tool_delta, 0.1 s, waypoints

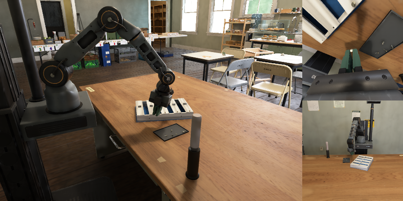R 20 428 887, -25 97 -2, 89 22 -39, 6. Base. Camera 514, -1 38 93, 100 2 0

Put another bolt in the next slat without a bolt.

R509492497497512488494 B500500500
